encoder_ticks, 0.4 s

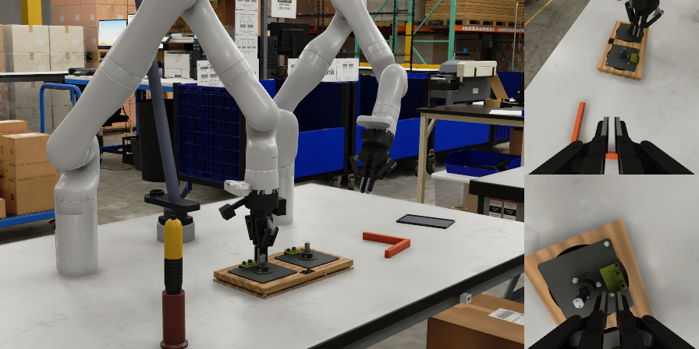R joints 34 36 -9 111 9 34 21, 380 -61 819, 0 0 -100, -94 35 0, 11. L joints -71 34 -58 125 -13 38 103, 386 314 925, 15 -57 -81, -97 -26 0, 8. Camera 1469 -1156 1275, -69 70 -18, 71 71 1
2435,2456,1951,3306,2150,2436,2290,11,1238,2435,1392,3469,1906,2480,3221,8

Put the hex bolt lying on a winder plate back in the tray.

2424,2420,1941,3297,2142,2482,2300,11,1376,2379,1412,3500,1937,2407,3161,9
